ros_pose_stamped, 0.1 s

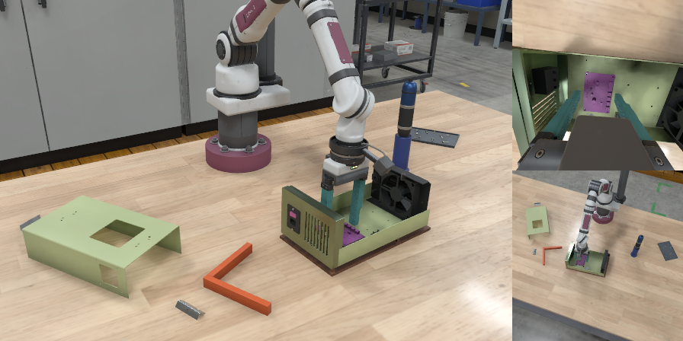R 437 -10 41, 0 -4 -100, -10 99 -4, 66. Camera 1120 -579 583, -78 44 -44, 49 87 0
pose: {position: {x: 0.4373, y: -0.0101, z: 0.0407}, orientation: {x: -0.049, y: 0.999, z: -0.021, w: 0.001}}
gripper: {position: 0.0658}

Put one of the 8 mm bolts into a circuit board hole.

pose: {position: {x: 0.4354, y: -0.0079, z: 0.0704}, orientation: {x: -0.074, y: 0.997, z: -0.033, w: -0.014}}
